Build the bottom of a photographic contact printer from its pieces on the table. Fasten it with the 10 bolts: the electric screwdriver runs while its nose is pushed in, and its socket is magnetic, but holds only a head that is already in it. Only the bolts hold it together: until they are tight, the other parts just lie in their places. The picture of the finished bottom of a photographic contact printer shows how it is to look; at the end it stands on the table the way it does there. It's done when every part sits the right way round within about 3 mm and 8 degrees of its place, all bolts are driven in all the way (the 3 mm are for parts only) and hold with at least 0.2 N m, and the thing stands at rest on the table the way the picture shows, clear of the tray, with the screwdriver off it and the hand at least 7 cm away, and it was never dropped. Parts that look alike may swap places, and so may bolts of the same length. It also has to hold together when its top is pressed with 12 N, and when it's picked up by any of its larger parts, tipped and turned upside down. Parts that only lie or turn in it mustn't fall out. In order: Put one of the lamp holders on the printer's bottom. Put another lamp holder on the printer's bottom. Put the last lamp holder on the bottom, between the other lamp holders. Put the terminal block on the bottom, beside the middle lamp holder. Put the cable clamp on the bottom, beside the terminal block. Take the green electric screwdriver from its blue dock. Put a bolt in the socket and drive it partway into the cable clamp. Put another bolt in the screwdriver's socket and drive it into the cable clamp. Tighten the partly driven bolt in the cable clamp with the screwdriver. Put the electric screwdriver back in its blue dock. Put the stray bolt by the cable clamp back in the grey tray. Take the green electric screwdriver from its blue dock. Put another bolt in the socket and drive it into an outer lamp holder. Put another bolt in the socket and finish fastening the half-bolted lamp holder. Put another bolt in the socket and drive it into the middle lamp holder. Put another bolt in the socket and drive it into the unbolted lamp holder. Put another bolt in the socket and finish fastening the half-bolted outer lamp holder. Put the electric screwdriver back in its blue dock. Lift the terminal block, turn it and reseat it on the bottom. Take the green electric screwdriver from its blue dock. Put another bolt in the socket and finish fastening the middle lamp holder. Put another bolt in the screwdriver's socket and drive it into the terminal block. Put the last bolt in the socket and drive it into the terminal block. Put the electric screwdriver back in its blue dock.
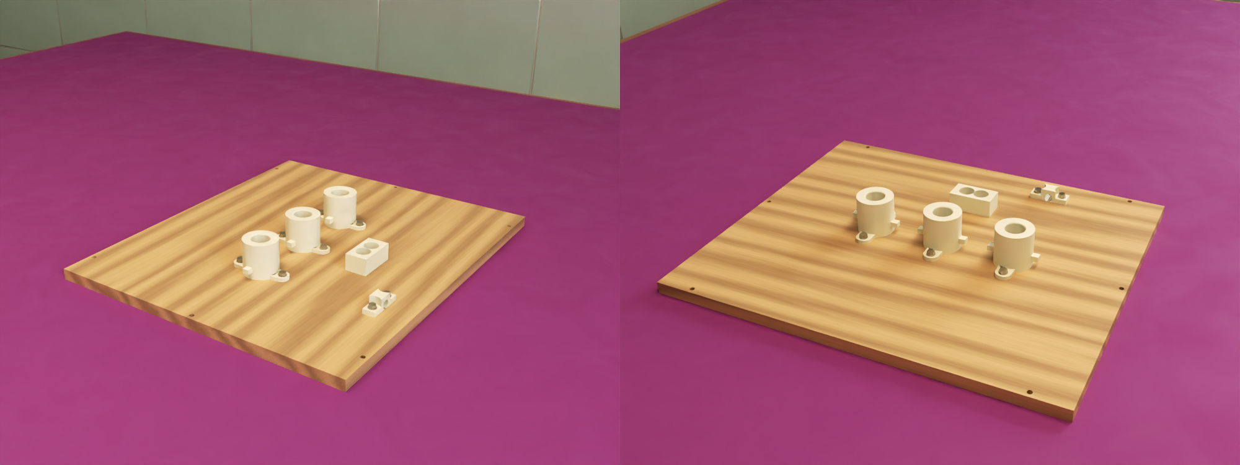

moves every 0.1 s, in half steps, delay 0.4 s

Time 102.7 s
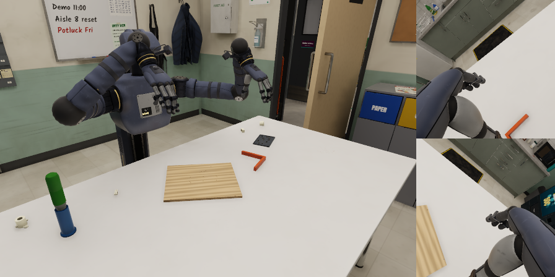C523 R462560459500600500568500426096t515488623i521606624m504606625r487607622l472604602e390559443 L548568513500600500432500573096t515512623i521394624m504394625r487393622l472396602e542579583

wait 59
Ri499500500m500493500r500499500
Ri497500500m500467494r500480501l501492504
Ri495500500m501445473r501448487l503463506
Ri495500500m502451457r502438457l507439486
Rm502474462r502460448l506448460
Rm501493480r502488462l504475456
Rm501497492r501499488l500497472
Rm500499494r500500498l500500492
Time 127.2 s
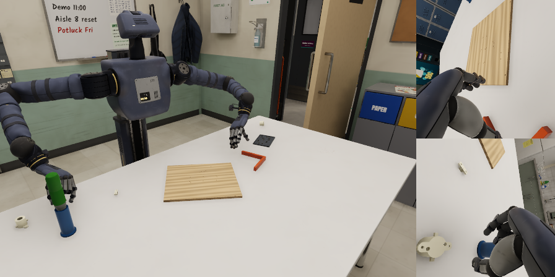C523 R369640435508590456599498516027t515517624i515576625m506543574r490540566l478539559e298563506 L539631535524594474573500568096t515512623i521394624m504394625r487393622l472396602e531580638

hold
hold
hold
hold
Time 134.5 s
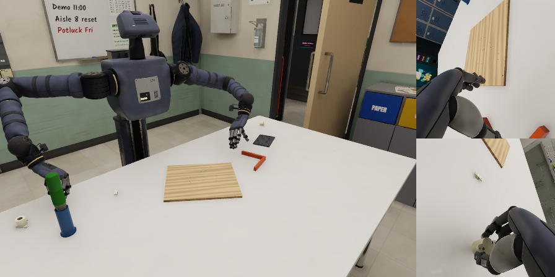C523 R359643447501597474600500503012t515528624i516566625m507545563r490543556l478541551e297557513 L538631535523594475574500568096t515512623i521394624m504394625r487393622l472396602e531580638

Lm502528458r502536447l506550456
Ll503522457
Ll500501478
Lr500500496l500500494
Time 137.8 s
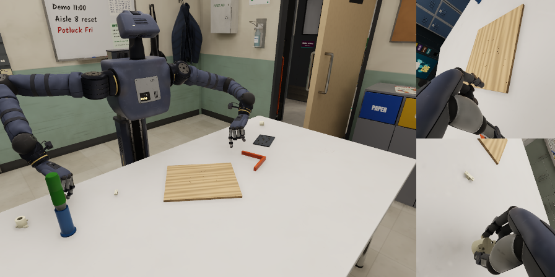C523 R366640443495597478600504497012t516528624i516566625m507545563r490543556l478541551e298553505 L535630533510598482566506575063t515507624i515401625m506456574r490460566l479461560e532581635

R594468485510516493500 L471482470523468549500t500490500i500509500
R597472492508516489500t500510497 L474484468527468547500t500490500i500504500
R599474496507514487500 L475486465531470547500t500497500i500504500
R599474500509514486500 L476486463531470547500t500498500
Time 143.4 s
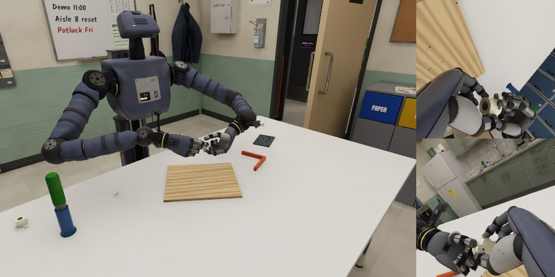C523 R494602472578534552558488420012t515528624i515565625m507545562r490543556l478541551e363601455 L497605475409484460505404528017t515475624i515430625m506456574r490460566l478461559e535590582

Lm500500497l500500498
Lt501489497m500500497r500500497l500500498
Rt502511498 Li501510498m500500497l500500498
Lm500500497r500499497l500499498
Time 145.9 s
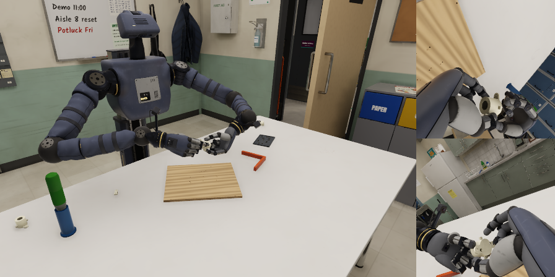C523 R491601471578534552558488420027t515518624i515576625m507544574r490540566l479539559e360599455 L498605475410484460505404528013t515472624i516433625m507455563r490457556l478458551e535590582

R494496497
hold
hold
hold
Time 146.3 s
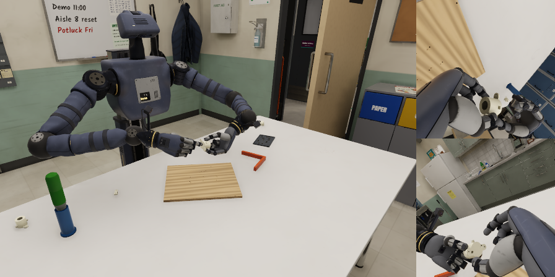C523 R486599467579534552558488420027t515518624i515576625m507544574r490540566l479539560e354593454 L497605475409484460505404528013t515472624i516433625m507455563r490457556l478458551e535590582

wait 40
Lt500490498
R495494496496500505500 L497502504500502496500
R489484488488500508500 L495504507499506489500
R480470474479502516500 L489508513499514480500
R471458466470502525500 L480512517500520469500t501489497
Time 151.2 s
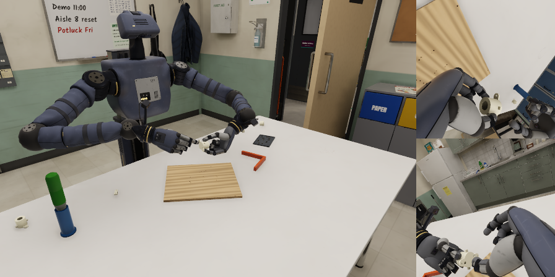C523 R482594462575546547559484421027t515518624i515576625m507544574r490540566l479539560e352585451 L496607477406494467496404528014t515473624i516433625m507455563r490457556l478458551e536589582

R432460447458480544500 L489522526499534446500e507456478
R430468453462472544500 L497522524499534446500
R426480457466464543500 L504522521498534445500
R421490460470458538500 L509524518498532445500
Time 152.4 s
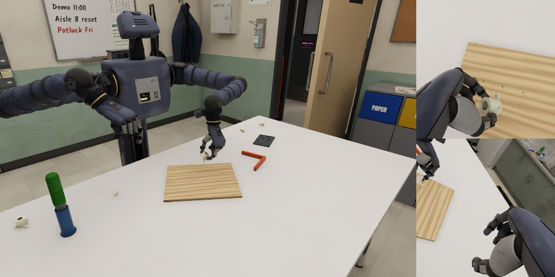C523 R434581434505600504599496487027t515518624i515576625m507544574r490540566l479539560e335556453 L497625491458588521433455559013t515472624i516433625m507455563r490457556l478458551e538568570

L518538491492512459500
L512542494493508470500
L507540496495506482500t500490498e489516483
L504536500498502492500
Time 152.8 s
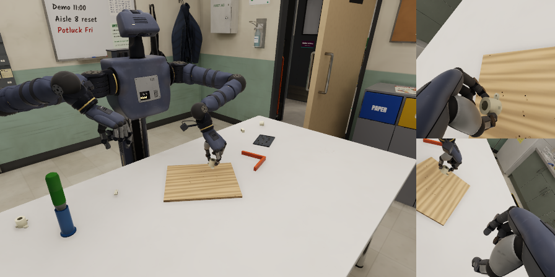C523 R427584432501600500600499504027t515518624i515576625m507544574r490540566l479539560e331555456 L504633490501598519431487571014t516473624i516433625m507455563r490457556l478458551e535565563

L503526501
L500520500
hold
L499504503
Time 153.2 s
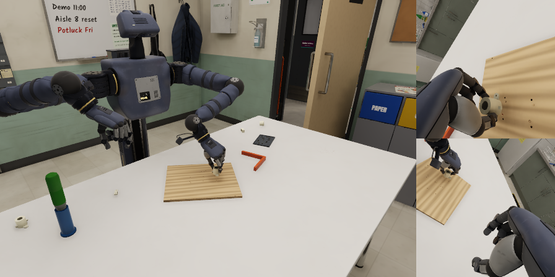C523 R427584432500600500600500505027t515518624i515576625m507544574r490540566l479539560e332556456 L508641489521597514434503575014t516473624i516433625m507455563r490457556l478458551e532568559

hold
hold
L500500500
hold
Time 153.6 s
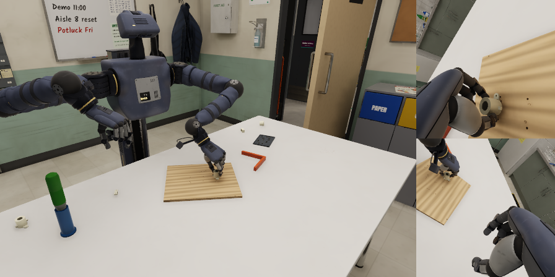C523 R427584432500600500600500505027t515518624i515576625m507544574r490540566l479539560e332556456 L508645489521597514434504575014t515473624i516433625m507455563r490457556l478458551e532570558

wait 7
L500502500
L500504500
L499506498
L499506498
L500506500
L500506500
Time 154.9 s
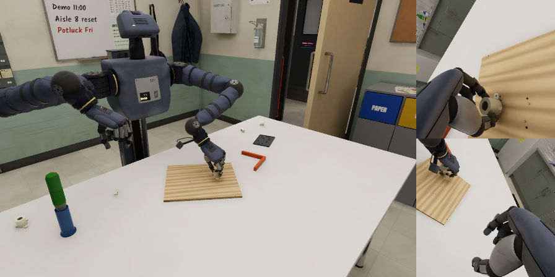C523 R427584432500600500600500505027t515518624i515576625m507544574r490540566l479539560e332556456 L508645489521597514434504575014t515473624i516433625m507455563r490457556l478458551e532570558

L500504500
L501502502501500502500
L501502502t502489497
hold
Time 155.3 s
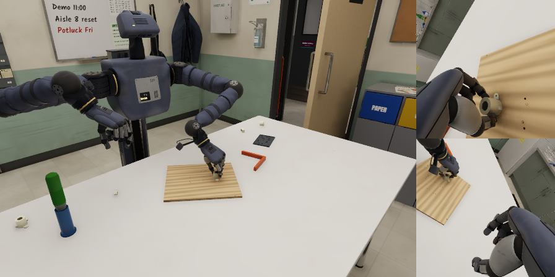C523 R427584432500600500600500505027t515518624i515576625m507544574r490540566l479539560e332556456 L508646488521597514434503575014t515473624i516433625m507455563r490457556l478458551e531571558

hold
hold
Lt501490498
hold
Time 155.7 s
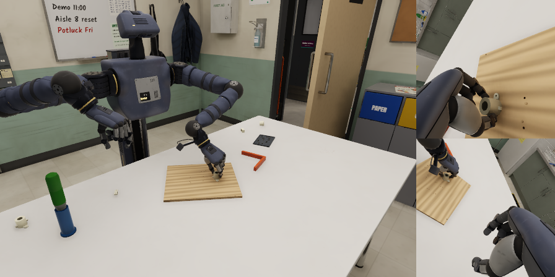C523 R427584432500600500600500505027t515518624i515576625m507544574r490540566l479539560e332556456 L508647489521597515434503575014t515473624i516433625m507455563r490457556l478458551e531572558

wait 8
Lt501495499i501505499
Lt500501500i500501500
Lt500502500i500499500
Lt500503500i500497500
Lt500503500i500496500
Lt500505500i500495500m500501503r500501502l500501501
Lm500501506r500503503l500500503
Lt500503500r500502506l500501503
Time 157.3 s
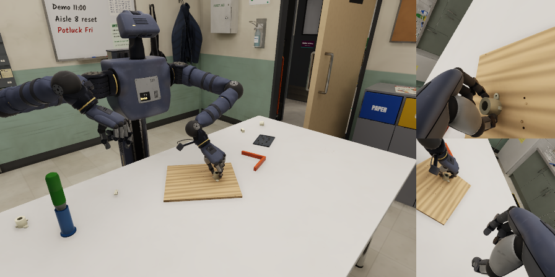C523 R427584432500600500600500505027t515518624i515576625m507544574r490540566l479539560e332556456 L508647489520597515434503575016t515474624i515432625m507455563r490457556l478458551e531572558

Lt500502500m500500506r500501504l501502506
Lm500500506r500500503
Li500499500r500500502l500500503
Lr500500502l500500502
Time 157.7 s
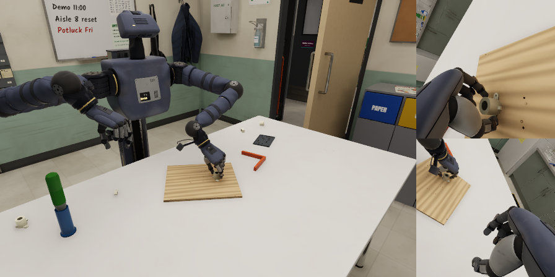C523 R427584432500600500600500505027t515518624i515576625m507544574r490540566l479539560e332556456 L508647489520597515434503575023t515479624i515427625m507456566r490459558l478459552e531572558

Lr500500502
Lr500500502
Lr500500502
hold
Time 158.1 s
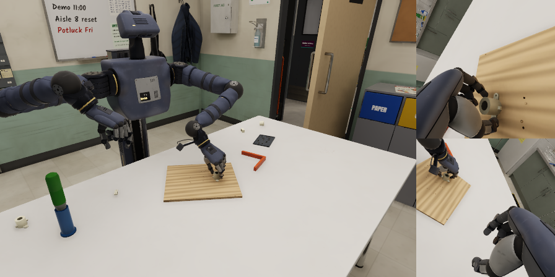C523 R427584432500600500600500505027t515518624i515576625m507544574r490540566l479539560e332556456 L508647489520597515434503575025t515481624i515426625m507456573r490460563l478460558e531572558

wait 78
R496500500498502501500 L498498501
R485498497496506502500 L500490500
R468496494496514505500 L499480498
R444492493493524508500 L499470498m500500501
R426488491488534511500 L501462502505504502500e508470503
R411486485484540513500 L513452507513510507500
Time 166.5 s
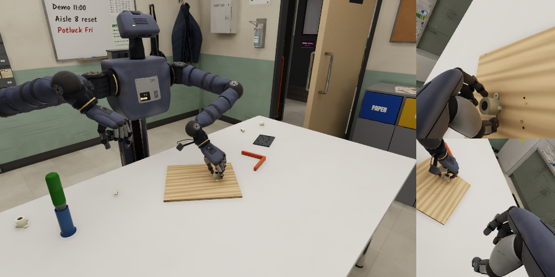C523 R426584432500600500600500504027t515518624i515576625m507544574r490540566l479539560e331556456 L508647489520597515434503575025t515481624i515425625m507456574r490460566l478461559e531572558

R402484481485544515500 L528448515521516514500
R400482480486546516500 L544450524529522521500
R399484483486546516500 L552456531534528527500
R399484483486546516500 L558458538534536530500
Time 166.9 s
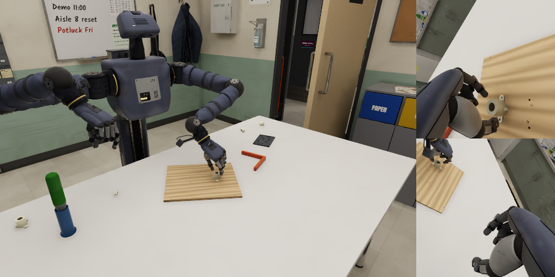C523 R416582430494600495599505487027t515518624i515576625m507544574r490540566l479539560e324556462 L508641488520597516435501576025t515481624i515425625m506456574r490460566l478461559e532568558

R399494483486544516500 L561460543530542532500e522472560
R405510486485540515500e466500552 L560468550525544535500
R415532488487538514500 L558478555517546536500
R426554487489534513500 L554486560508550537500
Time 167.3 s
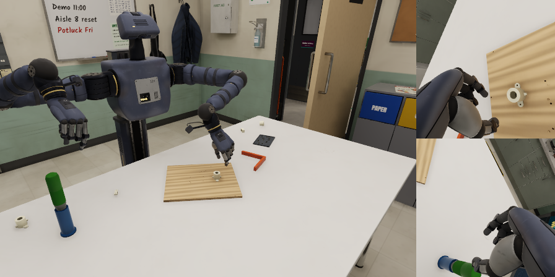C523 R394579426480597488588512455027t515518624i515576625m507544574r490540566l479539560e314555473 L515631494510594532449477583025t515481624i515425625m506456575r490460566l478461559e537559567

R432570486490530512500 L551490564500552534500
R434580487489530510500 L551498568492552531500
R437584488489530510500e487494532 L549504573483552529500
R437586488489528510500 L544512581474552523500e501520594
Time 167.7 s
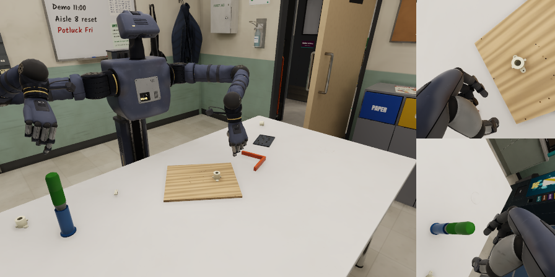C523 R373581422467593486569514429027t515518624i515576625m507544574r490540566l479539560e306555484 L527624505501588547485453587025t515481624i515425625m506456575r490460566l478461559e542556580

R437588488489528510500 L542518584466550518500
R433586488489528510500 L538524586463546510500
R431586489489528510500 L534528584461542507500
R434586485491528509500e504506487 L525528575462538501500
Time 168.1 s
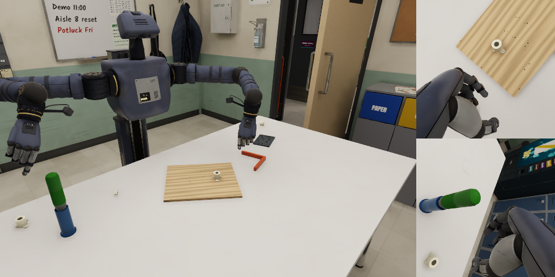C523 R358597420456589489549513414027t515518624i515576625m507544574r490540566l479539560e302553493 L538623519497590543530460587025t515481624i515425625m506456575r490460566l478461559e544561597

R435586484491528509500 L520524560468530499500
R434588482489528510500 L513518543478520500500
R438586485489528510500 L511510526487512500500
R446574487491524509500
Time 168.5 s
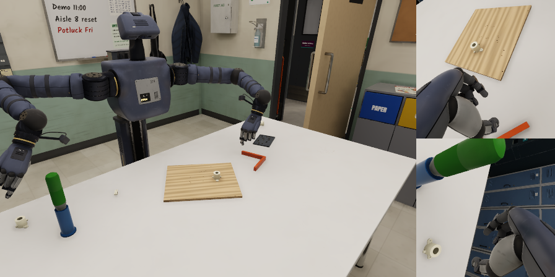C523 R343616417448585492529509405027t515518624i515576625m507544574r490540566l479539560e302551495 L546628536499598518561487578025t515481624i515425625m506456575r490460566l478461559e542565618

R456558489493520508500 L501502502
R469542492496514505500 L500500500500502500500
R481524494496508502500
R493510499498504501500
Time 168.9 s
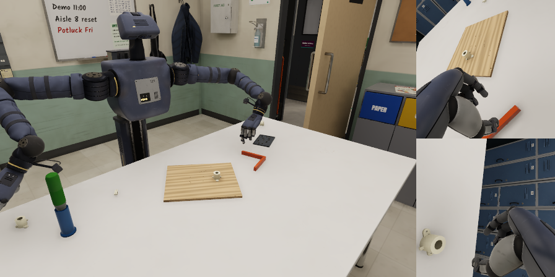C523 R329634414441581498508504400027t515518624i515576625m507544574r490540566l479539560e304553488 L549632545500600500573500569025t515481624i515425625m506456575r490460566l478461559e538567629

R498502501
hold
hold
hold
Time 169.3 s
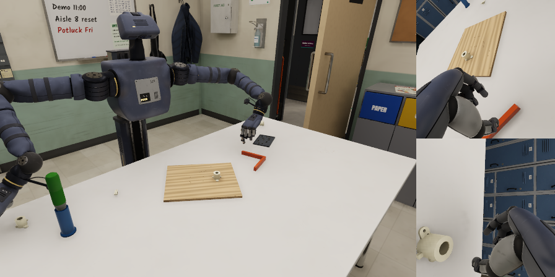C523 R322643412438579502497500400027t515518624i515576625m507544574r490540566l479539560e307555482 L550632545500600499574501568025t515481624i515425625m506456575r490460566l478461559e538567629

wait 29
R501498502499500498500
R505490504500500491500
R512478510500500482500
R522466516499500471500
R532464522499500460500
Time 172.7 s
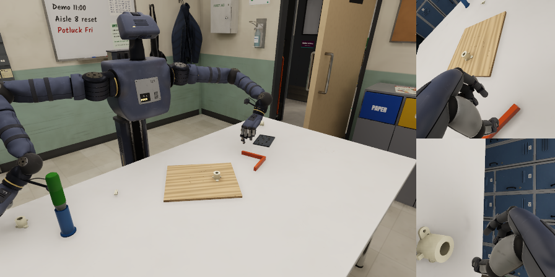C523 R321644413438578502497500400027t515518624i515576625m507544574r490540566l479539560e308555482 L550632545500600499574501568025t515481624i515425625m506456575r490460566l478461559e538567629

R540474529498498449500
R541490531497498443500
R535514529499498446500e482506557
R528534524499500455500
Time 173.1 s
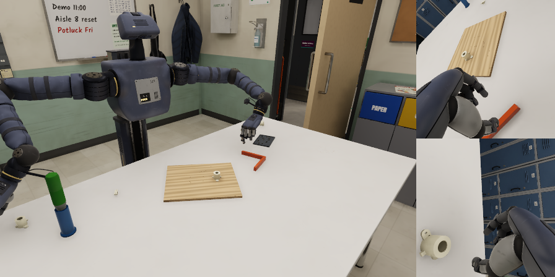C523 R325639415451587502497500400027t515518624i515576625m507544574r490540566l479539560e304553488 L550632545500600499574501568025t515481624i515425625m506456575r490460566l478461559e538567629

R520544517500500469500
R511542508500500482500 L500500500
R506534503
R503524501
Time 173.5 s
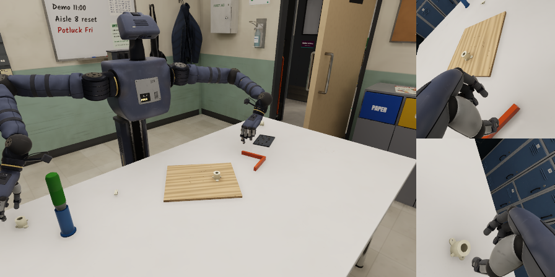C523 R335639421488599500498500400027t515518624i515576625m507544574r490540566l479539560e299552502 L550632545500600499574501568025t515481624i515425625m506456575r490460566l478461559e538567629

R498514501
R498508501499500498500
hold
R500500500500500500500t500505500i500496500
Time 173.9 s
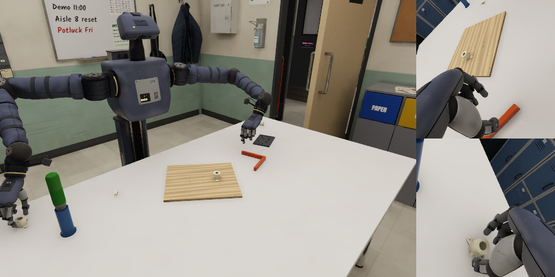C523 R338647423499600500498500400027t515518624i515576625m507544574r490540566l479539560e299556503 L550632545500600499574501568025t515481624i515425625m506456575r490460566l478461559e538567629

Rt500508500i500492500
Rt500505500i500496500m500500499r500500499l500500499
Rt501509499i501492499m500500497r500500497l500500498
Rt501513497i501489497l501500497
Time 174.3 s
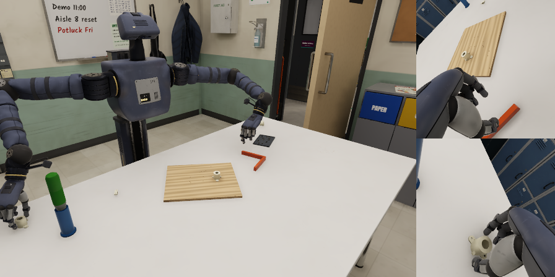C523 R338649423500600500498500400027t515518624i515576625m507544574r490540566l479539560e299557503 L550632545500600499574501568025t515481624i515425625m506456575r490460566l478461559e538567629

Ri501489497m500500497r500500497
Rt500510498i501490498m500500497r500500497l501501497
Rm500500497r500500497
R500498500t500510498i501490498m500500497r500500497l500500498
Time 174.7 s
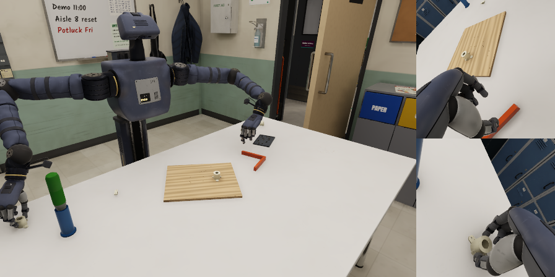C523 R337649423499600500498500400015t515526624i516568625m507544572r490540564l479539558e299557502 L550632545500600499574501568025t515481624i515425625m506456575r490460566l478461559e538567629

R500494500t501511497i501489497m500500497r500500497l500500498
R500486500i501488497m500500497l500500498
R500478500m500500497r500501498l500501498
R501474502m500500497
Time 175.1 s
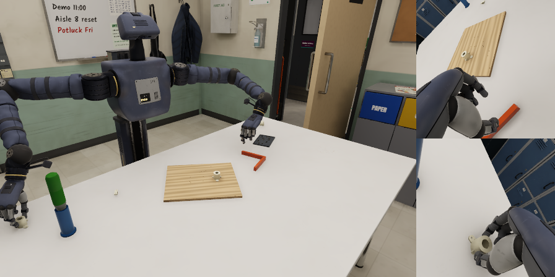C523 R338649423499600500498500400013t515527624i516567625m507544568r490540560l479540555e299557502 L550632545500600499574501568025t515481624i515425625m506456575r490460566l478461559e538567629

R500476500m500501498r500501498l500501499
R500482500t501512497r499501499l500501499
R500492500
Rr499501499l500501499
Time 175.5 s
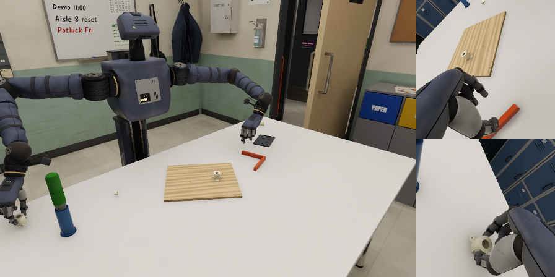C523 R338646423499600500498500400013t515527624i515567625m507544565r490541558l479540552e299555503 L550632545500600499574500568025t515481624i515425625m506456575r490460566l478461559e538567629

Rr500501499
Rr500501499
hold
Rt500512497
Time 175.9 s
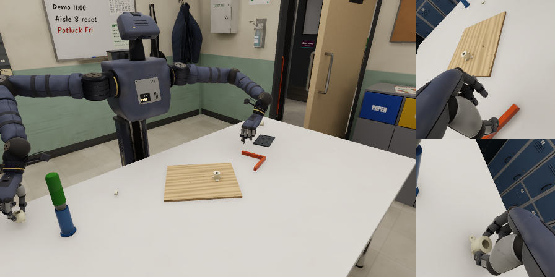C523 R338642423499600500498500400013t515527624i515567625m507545563r490542556l478542551e298553504 L550632545500600499574501568025t515481624i515425625m506456575r490460566l478461559e538567629

hold
hold
hold
hold
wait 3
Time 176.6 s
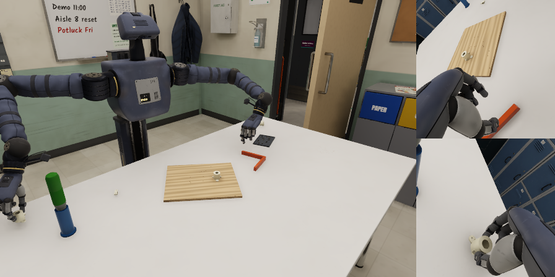C523 R338643423499600500498500400013t515528624i515567625m507545563r490543556l478542551e298553504 L550632545500600499574501568025t515481624i515425625m506456575r490460566l478461559e538567629

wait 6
R504500503500498500500t501511497
R513498507500494500500
R527498513500488500500
R550496522500478500500
R568496532500470500500e500500496
R584496540500464500500 Le500498500
R595496543499460498500
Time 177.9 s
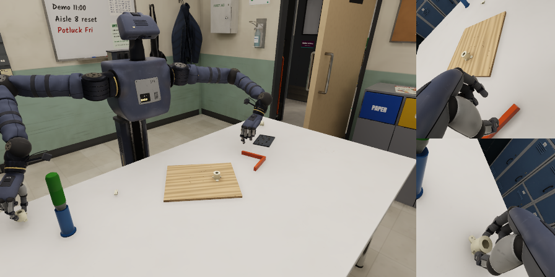C523 R340642424499600500501500400013t515527624i515567625m507545563r490543556l478542551e298553504 L550632545500600499574500568025t515481624i515425625m506456575r490460566l478461559e538567629

R599498543502458499500
R601492542502456499500
R600496545502456499500
R598496546500458500500
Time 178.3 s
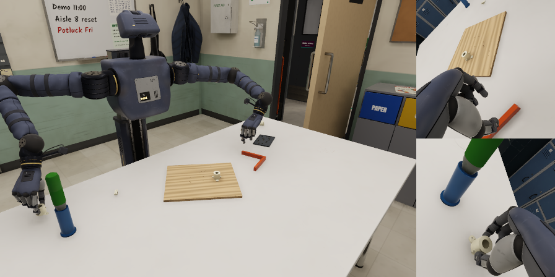C523 R355642431499600499524500403013t515527624i515567625m507545563r490543556l478542551e299553504 L550632545500600499574500568025t515481624i515425625m506456575r490460566l478461559e538566629

R598494546499458498500
R598494546501458497500
R597496544502458499500
R596496542500458500500
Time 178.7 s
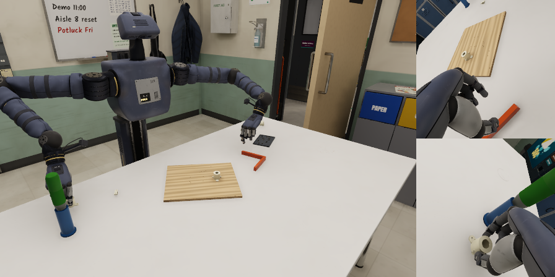C523 R376641440500600500553500415013t515527624i515567625m507545563r490543556l478542551e301553496 L550632545500600499574500568025t515481624i515425625m506456575r490460566l478461559e538567629

R596496542499458498500
R597494544501458497500
R598494546502456499500
R601494547500456500500
